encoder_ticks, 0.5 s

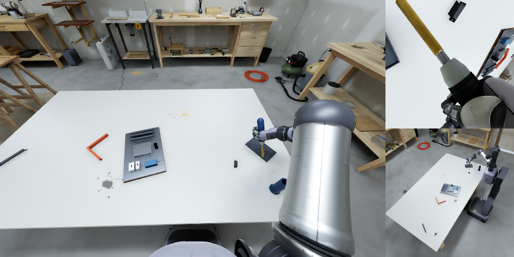R joints 118 18 -33 83 -91 71 -48, 564 -340 904, 88 4 -47, -24 90 -37, 0, tips 14 55 98, 18 60 105, 4 32 102, -10 44 101. Torso joints 767. Base. Head 0 50. Camera 129 -3 1436, 65 0 -76, 0 -100 0
3389,2252,1673,2987,1016,2850,1499,0,14,55,98,18,60,105,4,32,102,-10,44,101,767,0,0,2048,2047,2612

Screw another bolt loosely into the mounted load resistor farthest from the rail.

3385,2252,1668,2979,1014,2847,1510,0,16,68,91,17,53,103,4,29,100,-10,46,102,767,0,0,2048,2048,2612
